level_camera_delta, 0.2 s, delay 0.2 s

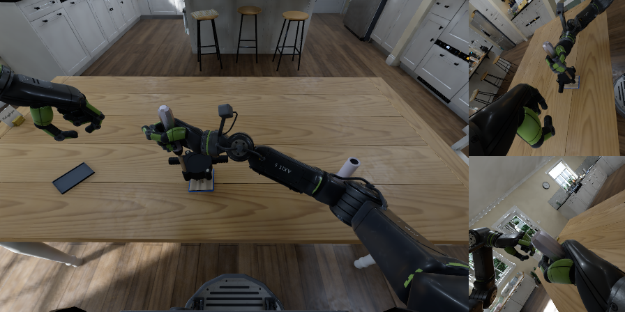R -206 310 299, -87 1 -49, -49 -4 87, 0, tips 34 66 101, 20 41 66, 5 39 66, -9 34 62, -22 33 59. L -330 290 303, -6 100 -2, -76 -6 -65, 5, tips 17 -33 107, 18 -62 108, 6 -43 74, -10 -40 66, -21 -39 60. Base. Head 0 50. Camera 580, 0 77 64, 100 0 0

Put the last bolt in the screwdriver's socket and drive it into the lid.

R500503500t500502499i501505490m500505489r499510493l500507491 L500500500t501500500i500500500m500500500r500500500l500500500 B500500500
